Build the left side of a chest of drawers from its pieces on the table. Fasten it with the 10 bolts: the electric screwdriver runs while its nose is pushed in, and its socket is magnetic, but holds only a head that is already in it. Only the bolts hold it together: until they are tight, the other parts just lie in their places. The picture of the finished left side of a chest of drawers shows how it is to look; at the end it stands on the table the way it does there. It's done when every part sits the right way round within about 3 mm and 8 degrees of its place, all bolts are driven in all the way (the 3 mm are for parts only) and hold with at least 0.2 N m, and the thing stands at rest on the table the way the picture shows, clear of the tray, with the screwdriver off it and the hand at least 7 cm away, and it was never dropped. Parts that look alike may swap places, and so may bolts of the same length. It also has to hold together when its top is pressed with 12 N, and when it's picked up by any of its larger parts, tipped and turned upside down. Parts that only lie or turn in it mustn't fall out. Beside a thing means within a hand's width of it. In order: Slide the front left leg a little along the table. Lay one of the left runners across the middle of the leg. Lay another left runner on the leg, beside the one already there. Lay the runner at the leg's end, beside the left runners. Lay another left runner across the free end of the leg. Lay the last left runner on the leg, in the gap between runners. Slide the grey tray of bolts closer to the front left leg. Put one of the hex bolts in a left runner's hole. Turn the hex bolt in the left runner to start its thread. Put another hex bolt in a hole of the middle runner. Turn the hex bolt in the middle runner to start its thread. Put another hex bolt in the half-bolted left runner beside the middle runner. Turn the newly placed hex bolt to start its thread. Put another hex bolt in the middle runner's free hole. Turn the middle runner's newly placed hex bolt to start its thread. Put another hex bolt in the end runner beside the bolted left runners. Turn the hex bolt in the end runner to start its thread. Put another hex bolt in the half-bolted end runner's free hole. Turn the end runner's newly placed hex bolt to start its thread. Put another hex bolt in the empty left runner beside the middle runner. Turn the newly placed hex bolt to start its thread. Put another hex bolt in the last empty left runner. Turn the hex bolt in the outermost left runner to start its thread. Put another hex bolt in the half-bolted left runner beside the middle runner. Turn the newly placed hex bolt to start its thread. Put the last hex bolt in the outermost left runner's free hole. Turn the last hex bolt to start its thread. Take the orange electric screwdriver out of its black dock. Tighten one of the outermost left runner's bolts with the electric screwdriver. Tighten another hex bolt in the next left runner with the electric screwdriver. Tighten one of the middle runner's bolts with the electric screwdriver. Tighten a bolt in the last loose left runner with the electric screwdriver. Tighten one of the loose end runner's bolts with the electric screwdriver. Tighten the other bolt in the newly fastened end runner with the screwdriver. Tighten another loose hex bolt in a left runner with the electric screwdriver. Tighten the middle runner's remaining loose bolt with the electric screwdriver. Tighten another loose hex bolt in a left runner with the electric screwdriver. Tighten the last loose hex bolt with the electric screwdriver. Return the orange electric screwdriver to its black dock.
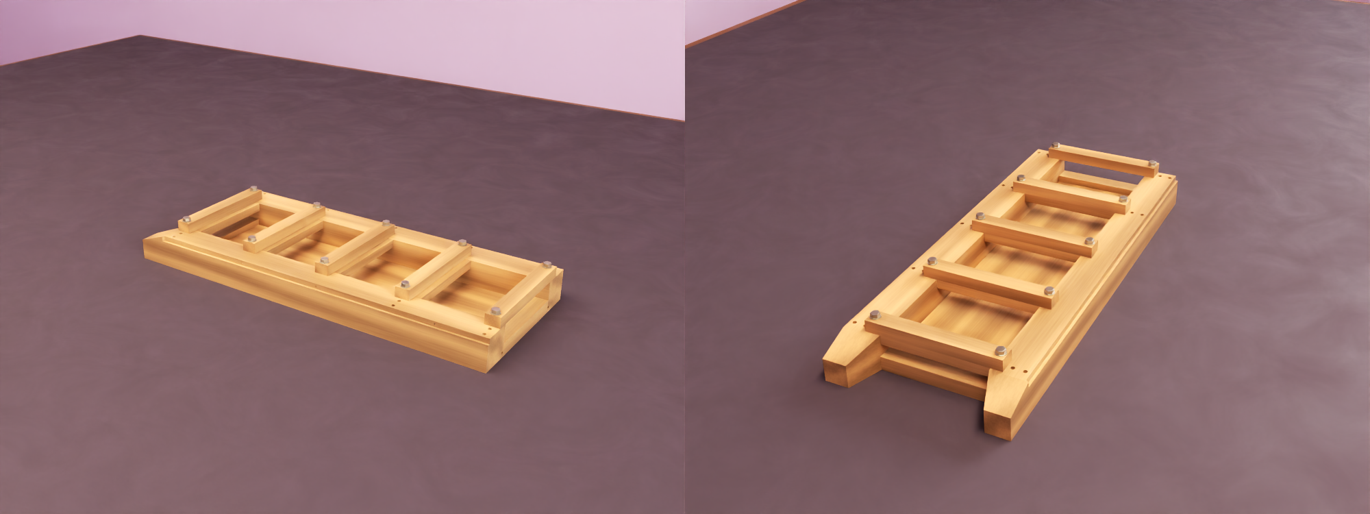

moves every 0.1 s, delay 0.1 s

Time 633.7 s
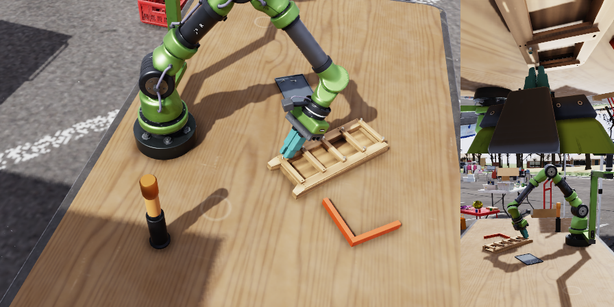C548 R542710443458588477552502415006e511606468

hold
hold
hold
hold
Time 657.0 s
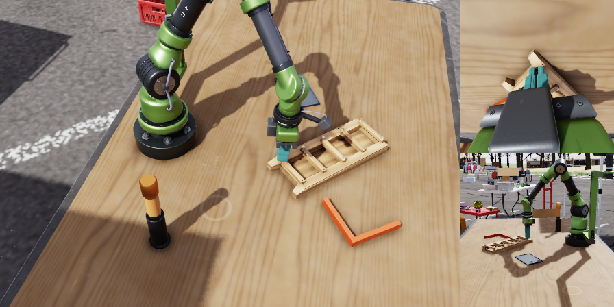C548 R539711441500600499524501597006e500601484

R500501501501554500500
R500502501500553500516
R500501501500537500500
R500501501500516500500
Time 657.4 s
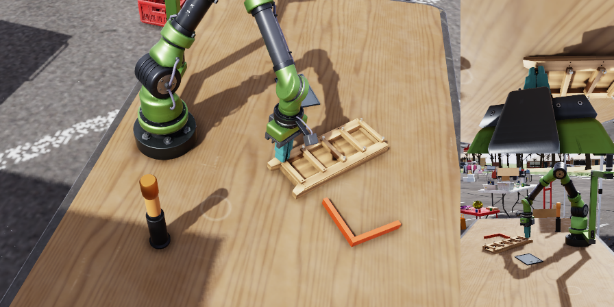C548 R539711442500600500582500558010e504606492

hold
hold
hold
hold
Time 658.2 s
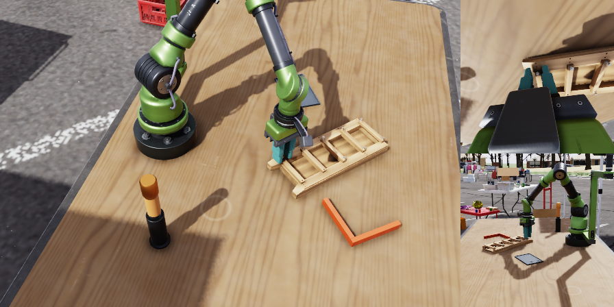C548 R539711442500600500583500555022e504606493

hold
hold
hold
hold
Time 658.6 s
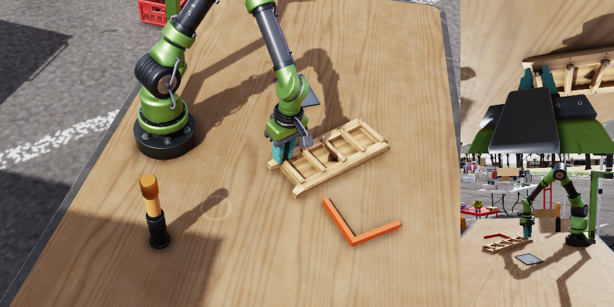C548 R539711442500600500583500555022e504606492

hold
hold
hold
hold
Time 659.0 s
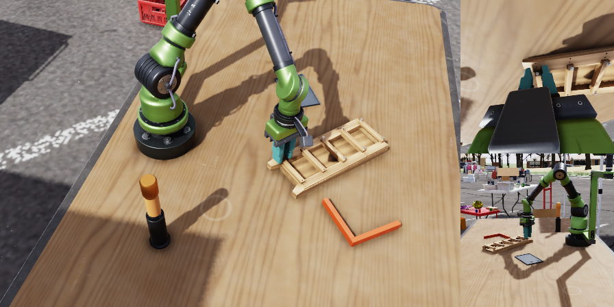C548 R539711442500600500583500555022e504606492

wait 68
R500499500
R500497500
R500493503
R501490509501498502500
R502490517502496505491
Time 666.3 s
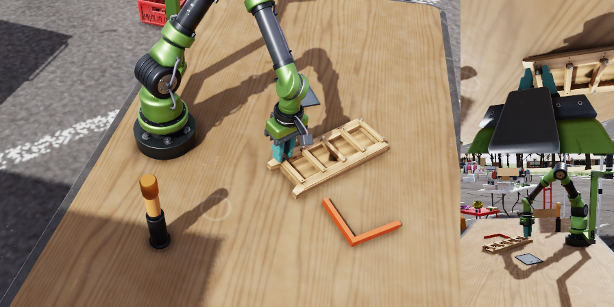C548 R539709443500600500583500555022e502605493

R503491527503494508500
R504494537504492511500
R507497545505490512500
R509499549506489513500
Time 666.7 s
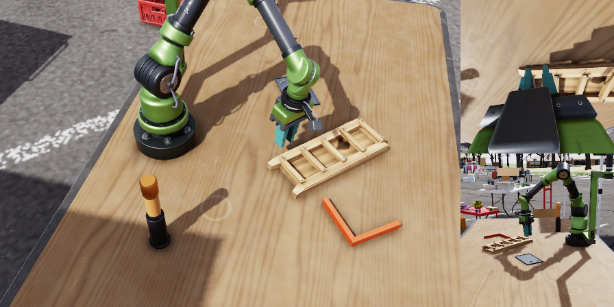C548 R541705456486599504576508564013e502607499

R509500550506489514500
R508500550507489514500
R508499550508489513500
R508498550509490513500
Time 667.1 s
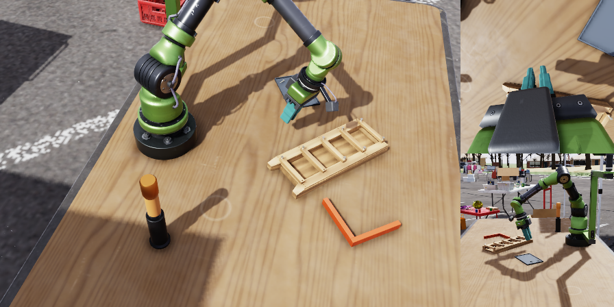C548 R546705478465593509562515577013e506613503

R508497549509490513500
R508497548510491513500
R507499548510491512500
R508501549511491512500
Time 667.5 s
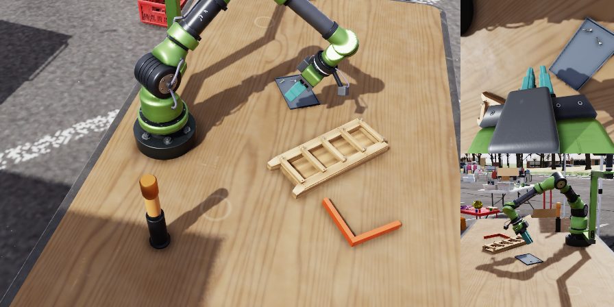C548 R549704499446583515547514587013e514621504

R510502549511492513500
R510505546511492512500
R508511541511493511500
R506515534510495509500
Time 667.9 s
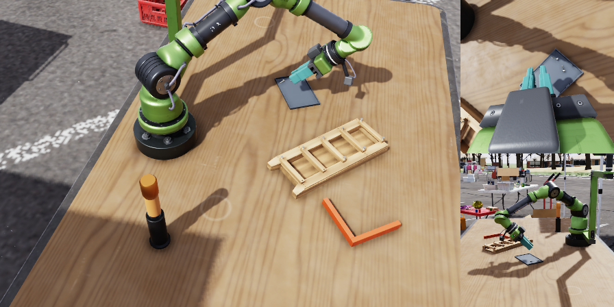C548 R554706520430569519532507594013e525636502

R504517524508496507500
R503516515505497505500
R502513507
R501508503501500500500
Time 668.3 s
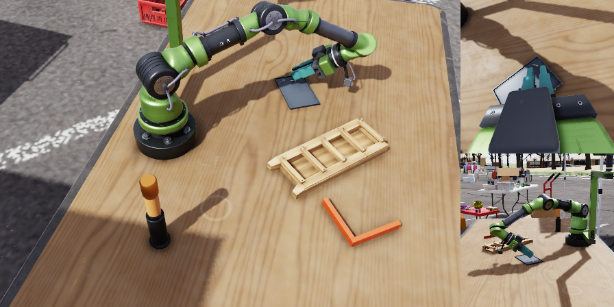C548 R555712529422560521526501597013e530649501

hold
R500501500
hold
hold
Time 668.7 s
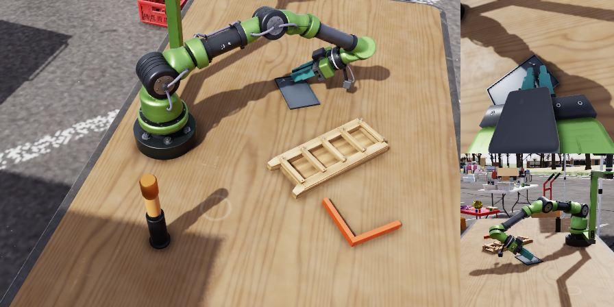C548 R556714530423560521526500596013e530650501

hold
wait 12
R500502500
R500503500
R500505500
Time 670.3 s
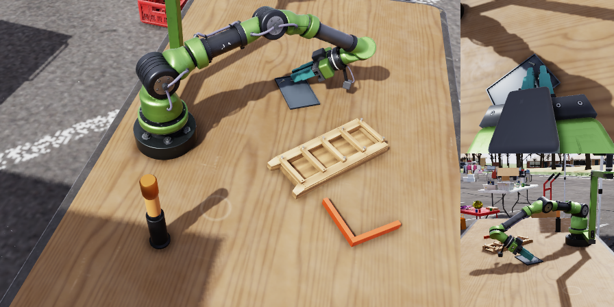C548 R556714530423560521526500596013e530650501

R500505500
R500504501
R500503501
hold
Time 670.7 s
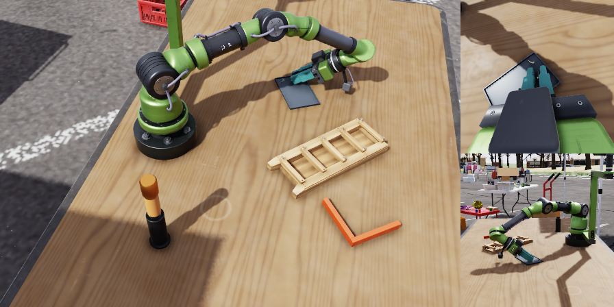C548 R556716530423560521526500596013e530651501

R500500500500500500496
hold
R500500500500500500496
R500500500500500500504
hold
R500500500500500500504
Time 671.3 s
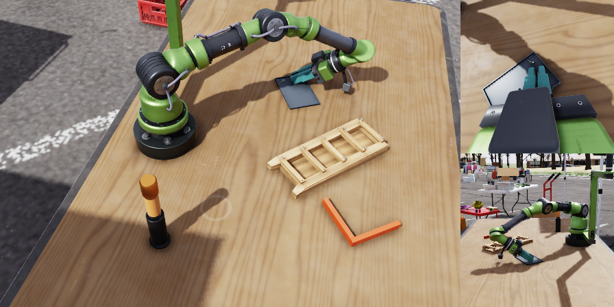C548 R556716530423560521526500596008e530651501

hold
hold
R500500500500500500504
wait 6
Re499502503
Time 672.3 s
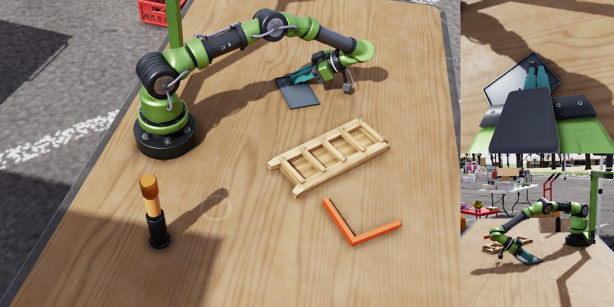C548 R556716530423560521526500596006e530651501

hold
hold
R500500500
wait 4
R500499500
R500496499
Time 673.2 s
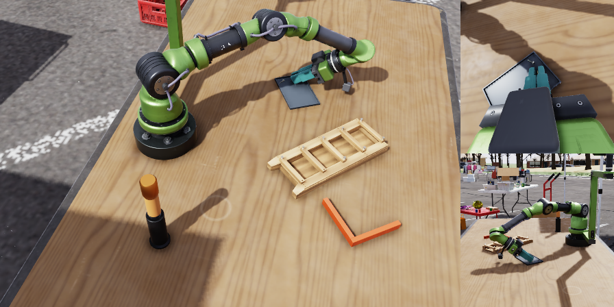C548 R556716530423560521526500596006e530652502

R500492497502499499500
R501485493505498496500
R502479486509496492500
R503477476513493488500
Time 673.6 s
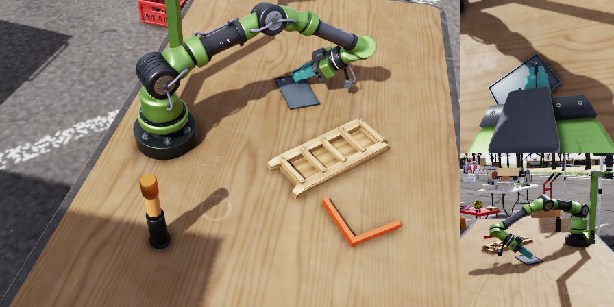C548 R556710526426563523523491597006e528643501

R503480466516490484500
R504485458517489482500
R505491454517488481500
R505495452516487480500
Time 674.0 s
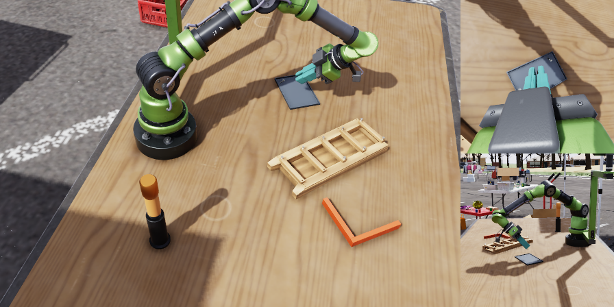C548 R557703509440574530501463593006e523625493

R505498450515486480500
R505500449514485479500
R504500449514485479500
R505499450512484478500
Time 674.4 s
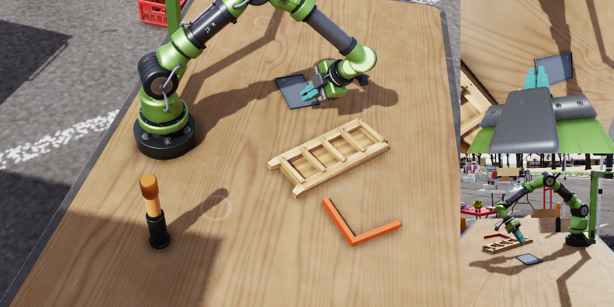C548 R559703487459583537468449580006e518614480

R506499450510484478500
R507499450509484478500
R507499450508484477500
R506499449507483477500
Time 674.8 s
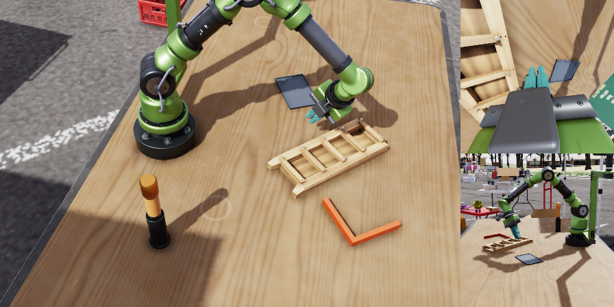C548 R561703465479589541434456561006e514609467

R506500449505483477500
R506502450504483476500
R505504452503483477500
R504506457502485479500
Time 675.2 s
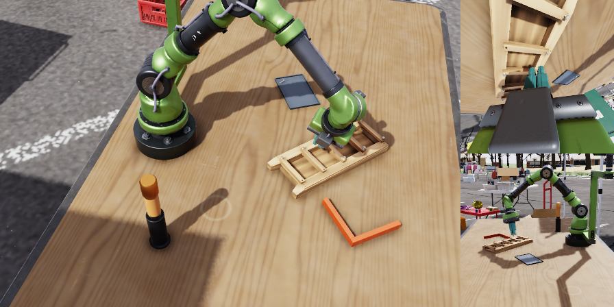C548 R563703443500590544409481538006e511608454

R504509464501488482500
R503510474500491487500
R502508484500494491500
R501506493500497496500
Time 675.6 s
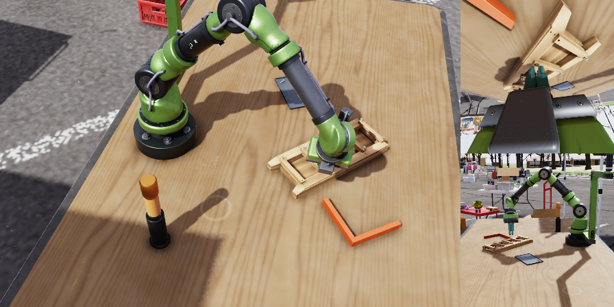C548 R565707431512588546403501524006e510610445

R501505498
hold
hold
hold
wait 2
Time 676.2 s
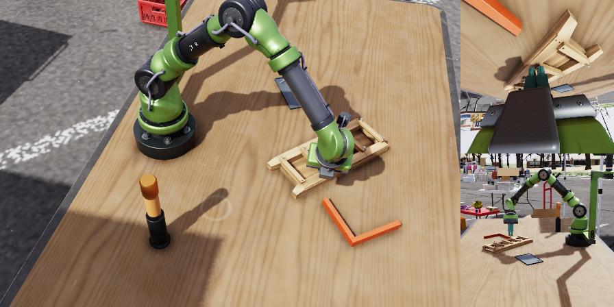C548 R565708430512588546403501524006e511611444

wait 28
R499501499
R499502499
R500502500
R500503500
R500503500
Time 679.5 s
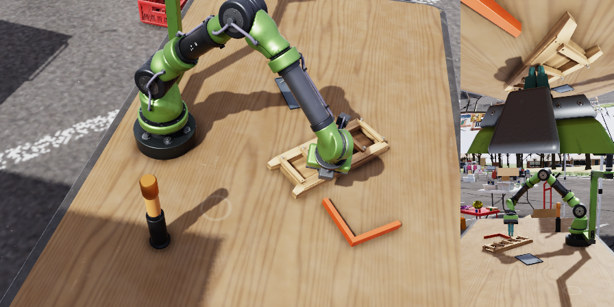C548 R565709430512588546403501524006e511611444

R500503500
R500503500
hold
hold
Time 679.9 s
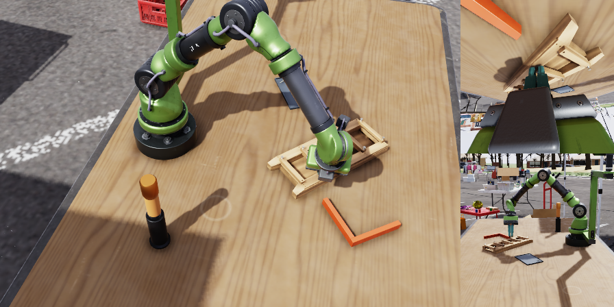C548 R565710430512588546403501524006e512612444

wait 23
R500501500
R500502500
R500503500
R500503500
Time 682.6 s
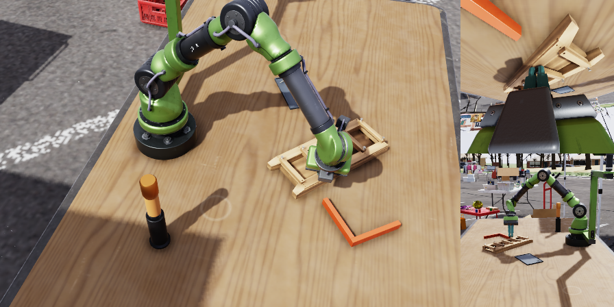C548 R565711430512588546403501524006e512612444

R500503500
R500502500
R500501500
hold
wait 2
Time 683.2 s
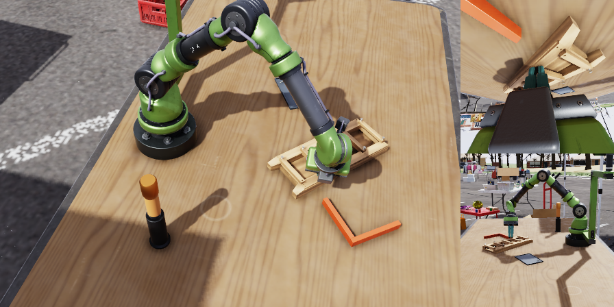C548 R565712430512588546403501524006e512612443

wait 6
R501499500
R500499500
R499499500
R499500499
R500501499
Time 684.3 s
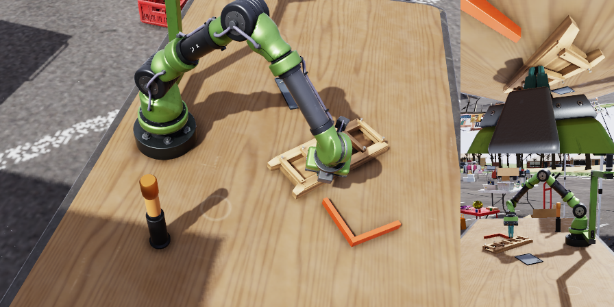C548 R565712430512588546403501524006e512612443

R500502500
hold
R500501500
hold
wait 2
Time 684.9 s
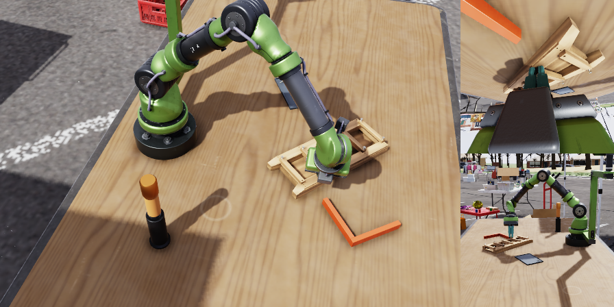C548 R565712430512588546403501524006e512612443

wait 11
R500501500500500500516
hold
hold
hold
hold
hold
hold
